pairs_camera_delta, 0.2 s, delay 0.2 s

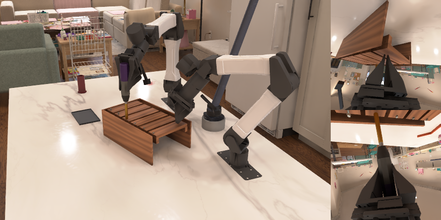R -149 -80 1314, -36 77 -52, 91 16 -39, 30. L 49 38 1323, -62 69 36, -10 39 -91, 5. Camera 1443, 0 -92 -40

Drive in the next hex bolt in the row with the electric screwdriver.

R: position x=+1 y=-3 z=-1 rotation rx=-0.2 ry=-1.0 rz=-0.1 grip=-10 | L: position x=+0 y=+0 z=+0 rotation rx=+0.0 ry=+0.0 rz=-0.1
